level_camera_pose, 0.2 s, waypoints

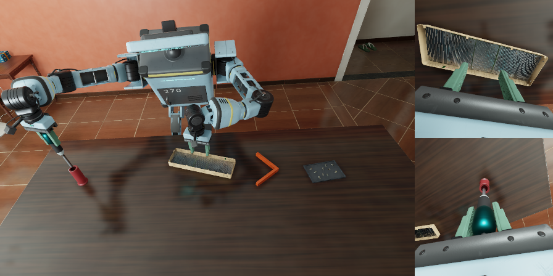R -665 615 665, 1 100 -1, -96 1 27, 34. L -97 791 733, 0 100 0, -95 0 30, 62. Base. Camera 887, -6 69 72, 100 8 0
R334654416501600499404501527034 L476698433500600500405500530062 B500500500

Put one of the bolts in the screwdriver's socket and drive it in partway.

R334651416501600499403501526020 L477698433500600500404500528024
